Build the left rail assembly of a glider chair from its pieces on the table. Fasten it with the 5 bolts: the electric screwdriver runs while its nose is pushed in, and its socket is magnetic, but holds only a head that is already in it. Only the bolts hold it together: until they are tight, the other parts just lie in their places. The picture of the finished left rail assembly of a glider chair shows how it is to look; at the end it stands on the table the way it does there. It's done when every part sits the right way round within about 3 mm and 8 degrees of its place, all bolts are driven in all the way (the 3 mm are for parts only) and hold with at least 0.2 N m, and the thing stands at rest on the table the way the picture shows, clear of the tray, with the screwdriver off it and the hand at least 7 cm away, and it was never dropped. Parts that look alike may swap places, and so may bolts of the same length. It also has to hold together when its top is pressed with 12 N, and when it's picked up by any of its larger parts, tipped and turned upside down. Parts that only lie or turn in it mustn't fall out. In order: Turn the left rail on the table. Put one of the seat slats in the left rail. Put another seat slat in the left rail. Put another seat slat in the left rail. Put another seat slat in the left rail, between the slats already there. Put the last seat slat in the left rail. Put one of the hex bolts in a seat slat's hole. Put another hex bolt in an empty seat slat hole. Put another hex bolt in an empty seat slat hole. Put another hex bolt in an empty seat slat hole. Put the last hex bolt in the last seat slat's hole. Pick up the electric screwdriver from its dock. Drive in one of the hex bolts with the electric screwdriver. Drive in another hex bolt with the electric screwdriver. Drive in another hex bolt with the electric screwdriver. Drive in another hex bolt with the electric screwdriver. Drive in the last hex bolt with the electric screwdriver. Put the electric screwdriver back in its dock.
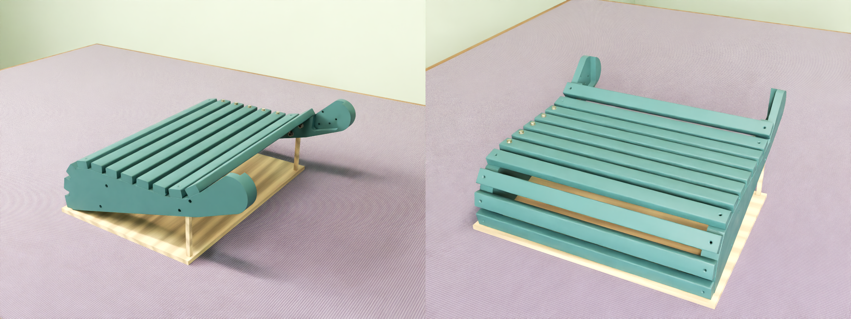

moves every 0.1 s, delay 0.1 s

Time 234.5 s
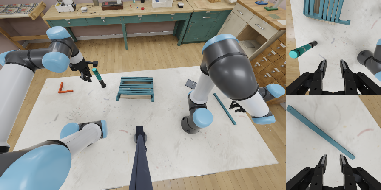C560 R681689320501600500583500444034 L408632358500600500520500402037

R511511476499458499500
R511512477499459500500
R509513481499466500500
R506514486499476499500
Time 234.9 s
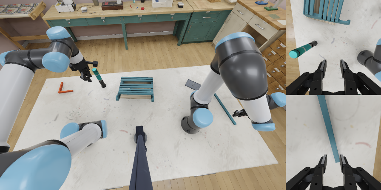C560 R686694309500600501600500504034 L408632358500600500520500402037

R503515491500486499500
R501516495
R500511498
hold
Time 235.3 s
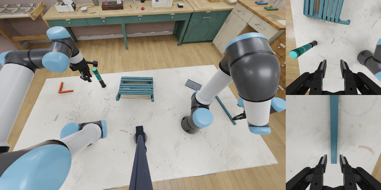C560 R687701306501600501598499521034 L408632358500600500520500402037

R500500500
hold
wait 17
R500502500
R501506501499499500500
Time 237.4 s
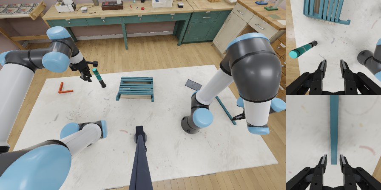C560 R687701306501600500598499521034 L408632358500600500520500402037

R501509501
R501510500
R501509500
R500507500
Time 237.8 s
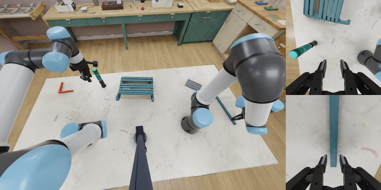C560 R687704306501600500598499522034 L408632358500600500520500402037

R500505500
R500504500
hold
hold
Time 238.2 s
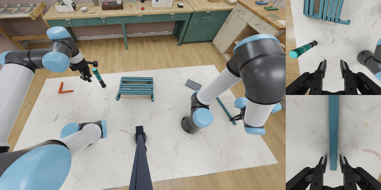C560 R687707306501600500598499522034 L408632358500600500520500402037

R500500500500500501466
hold
hold
hold
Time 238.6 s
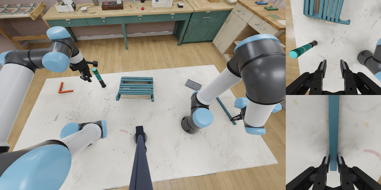C560 R687707306500600500598500522019 L408632358500600500520500402037

hold
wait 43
R500498500
R500489500
R499477501
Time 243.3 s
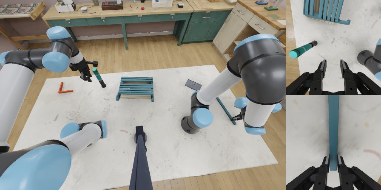C560 R687707306500600499598500522018 L408632358500600500520500402037

R495465506500501500500
R490461512500502500500
R481468521500506501500
R472478530500509501500
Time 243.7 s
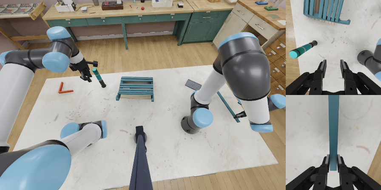C560 R685693309501600499598499520018 L408632358500600500520500402037

R467485535500510501500
R465489537501510501500
R465490538501510501500
R467489537501510501500
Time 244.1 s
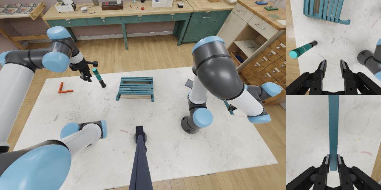C560 R672686323501600499600499506018 L408632358500600500520500402037

R467489536501510502500
R467489536501510502500
R466489536501510501500
R464489536501510501500
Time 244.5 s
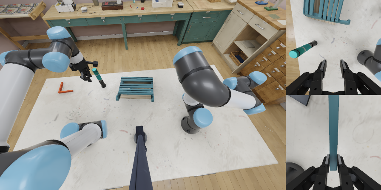C560 R657681339501600498600499490018 L408632358500600500520500402037

R463490534501510501500
R462490533501510501500
R460491532501510501500
R459491532501510501500
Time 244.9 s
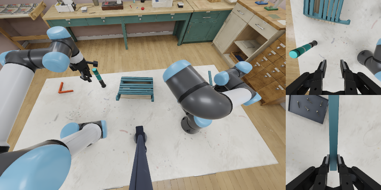C560 R641677354501600498597499475018 L408632358500600500520500402037

R457492530501510501500
R455494527501510501500
R455496525502510501500
R454498524502510501500
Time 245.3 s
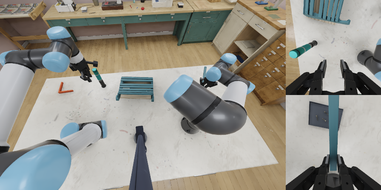C560 R623673367501600498592499460018 L408632358500600500520500402037

R453500523501510501500
R453500522501510502500
R452500521501510502500
R451500519501510501500
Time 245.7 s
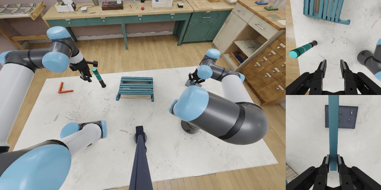C560 R602672377500600499584500446018 L408632358500600500520500402037

R451499517501510501500
R450499516500510501500
R452500517500509501500
R453501517501510501500
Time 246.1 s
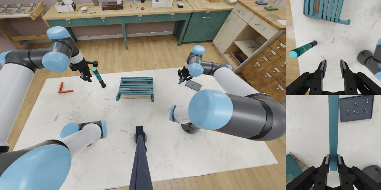C560 R581672385500600499575500433018 L408632358500600500520500402037

R452501516501510501500
R451501515501510501500
R450501515500510501500
R450501514500510502500
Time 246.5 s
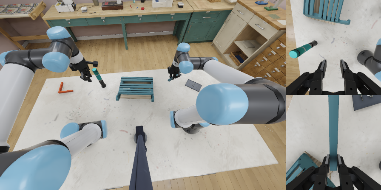C560 R560672392500600500564500423018 L408632358500600500520500402037

R448502512501510501500
R448501510501510501500
R448500507500510501500
R448500504500510501500
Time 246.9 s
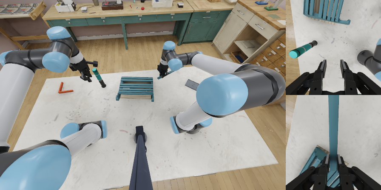C560 R537673397499600500551500414018 L408632358500600500520500402037

R447501501501510501500
R448501499501510501500
R448500498500510501500
R449500497500510501500
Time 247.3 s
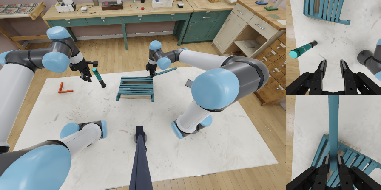C560 R515673398499600500537501407018 L408632358500600500520500402037

R449500495500510501500
R448501494500510501500
R449501494500510501500
R449500493500510501500
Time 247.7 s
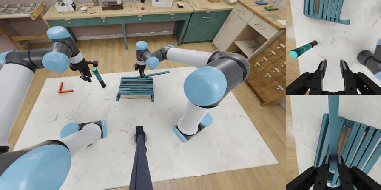C560 R492672396498600500522500402018 L408632358500600500520500402037

R449499494500510501500
R449500495500510501500
R451501496500509501500
R455504496500508501500
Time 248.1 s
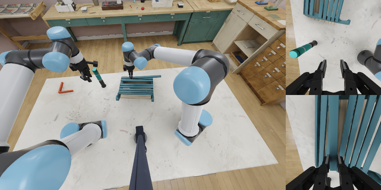C560 R470672394498600500506500400018 L408632358500600500520500402037

R468513497500506501500
R480520498500504501500
R491520499
R498515500
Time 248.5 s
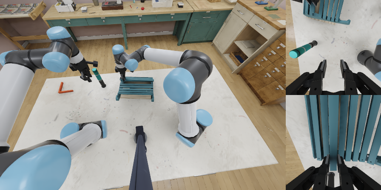C560 R455677392497600500497500400018 L408632358500600500520500402037

R501508500
hold
hold
R500500500500500499500
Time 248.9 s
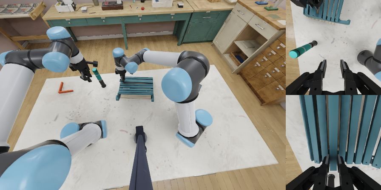C560 R455681392496600500496500400018 L408632358500600500520500402037

hold
hold
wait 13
R501502500
R501504500
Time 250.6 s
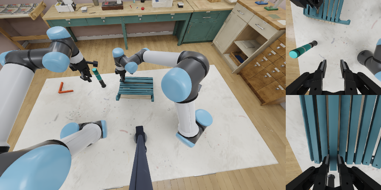C560 R455681392497600500496500400018 L408632358500600500520500402037

R501505500
R501505499
R501505499
R500504500
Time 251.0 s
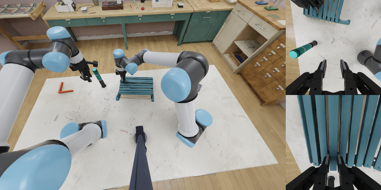C560 R455683392497600500496500400018 L408632358500600500520500402037

R500503500
R500502500
R500501500
R500501500500501500515
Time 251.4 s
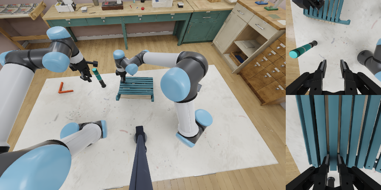C560 R455685392497600500496500400018 L408632358500600500520500402037

R500500500500501500508
hold
hold
hold
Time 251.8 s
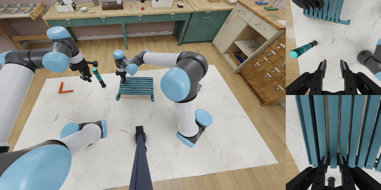C560 R455685392497600500496500400026 L408632358500600500520500402037

R500498500
R500495500
R500493500
R500493500
R500495500
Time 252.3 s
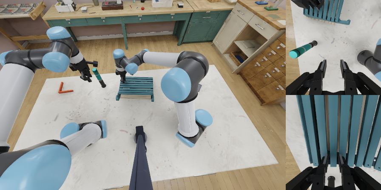C560 R455683392497600500496500400026 L408632358500600500520500402037

hold
hold
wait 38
R501496500
R502487500
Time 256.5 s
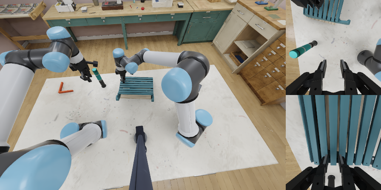C560 R455682392497600500496500400026 L408632358500600500520500402037

R509483500
R526489501
R542497501
R548503501500501499500
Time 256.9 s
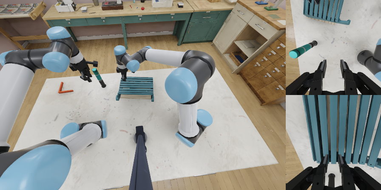C560 R461676392497600500495500400026 L408632358500600500520500402037

R550505502
R552506502
R551505501500501499500
R551503501
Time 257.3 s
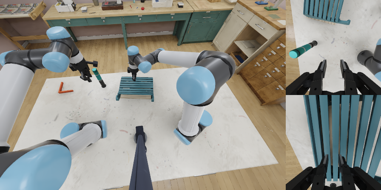C560 R483678393497600500495500400026 L408632358500600500520500402037

R552501501500501499500
R551501501
R550503501499501499500
R549504502
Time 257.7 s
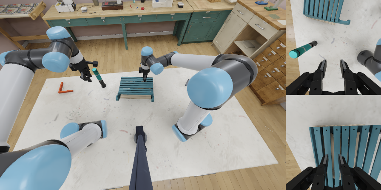C560 R505679393497600501493501400026 L408632358500600500520500402037

R549504502500501499500
R550504501
R550503501500501499503
R550503501500501498503
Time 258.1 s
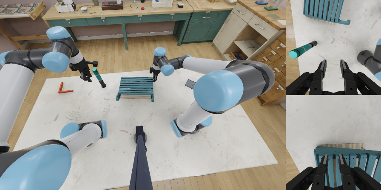C560 R527681393497600500492500400026 L408632358500600500520500402037

R551503501500501498503
R551503502500501499496
R550503502500501499500
R550503502
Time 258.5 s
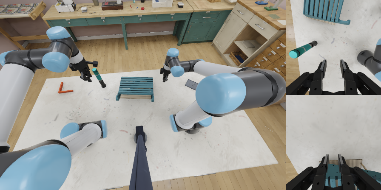C560 R550682393498600501490500400025 L408632358500600500520500402037

R550503502500501498500
R550503502
R550503502499501499500
R551504503
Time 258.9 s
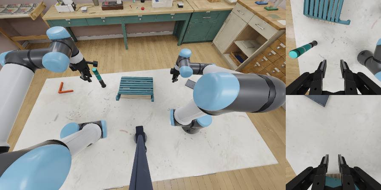C560 R572684394498600501489501401025 L408632358500600500520500402037

R551505503500501499500
R552505503
R551505502500501498500
R551503502
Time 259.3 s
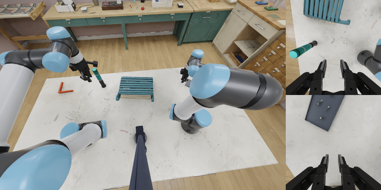C560 R594686394498600500488500401025 L408632358500600500520500402037

R550502502500501498503
R551502502500501499503
R551503502500501499497
R549503502
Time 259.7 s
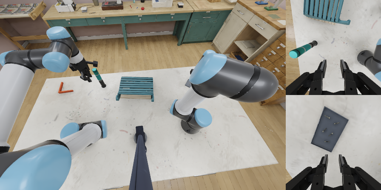C560 R616687395499600500486500401028 L408632358500600500520500402037

R544503501
R538502501500501499500
R530502500
R521502500
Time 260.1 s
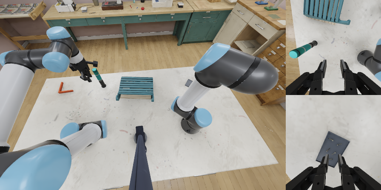C560 R636689395499600500485500401025 L408632358500600500520500402037

R514501501
R506501501
hold
R500500500
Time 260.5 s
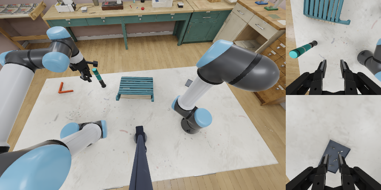C560 R642689395500600500485500401025 L408632358500600500520500402037

hold
hold
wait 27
R500501500500495499500
R499503499500487499503
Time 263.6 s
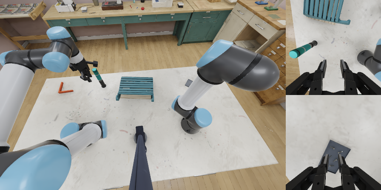C560 R642689395500600500485500401025 L408632358500600500520500402037

R498504499501478499503
R498504499501469499496
R498505498501462498500
R498507498501460498500
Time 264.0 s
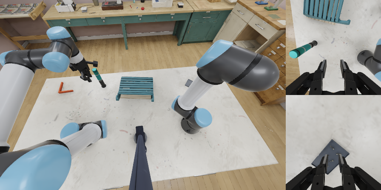C560 R642691395502600501517501402025 L408632358500600500520500402037

R498507499501461498500
R499506499501463498500
R498509498501470498500
R497513498500480499500
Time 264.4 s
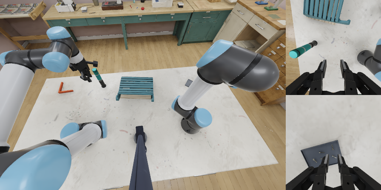C560 R641694394503600504570501428023 L408632358500600500520500402037

R497515499500490499500
R498514500500496499500
R500510500
hold
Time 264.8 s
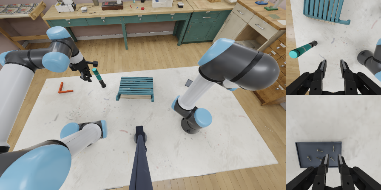C560 R640700393504600505583499444023 L408632358500600500520500402037

hold
hold
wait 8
R500502500500500500489
R499506499500501501500
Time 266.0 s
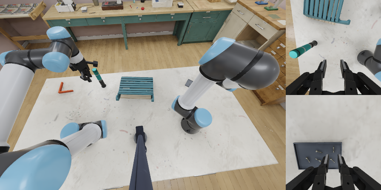C560 R640701393504600505582499443023 L408632358500600500520500402037

R499510499500502501500
R500511499
R500510499500501500500
R500508499
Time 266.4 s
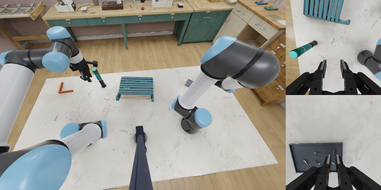C560 R640705393503600505581500442011 L408632358500600500520500402037

R500506500
R500504500
R500503500
hold
